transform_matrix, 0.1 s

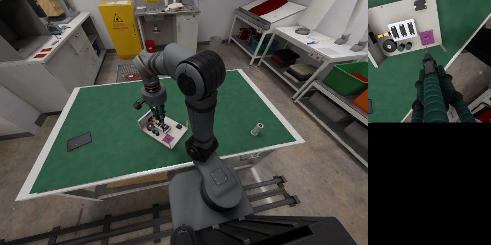R 443 184 258, 0 -1 -100, -28 -96 1, 30. Base. Camera 12 153 773, 58 -13 -80, -22 -98 0
matrix: 0.961 -0.276 0.001 0.443 -0.276 -0.961 -0.010 0.184 0.004 0.010 -1.000 0.258; gripper: 0.030
base: 0.000 0.000 0.000

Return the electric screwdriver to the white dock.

matrix: 0.961 -0.276 -0.004 0.437 -0.276 -0.961 -0.011 0.137 -0.001 0.012 -1.000 0.264; gripper: 0.000
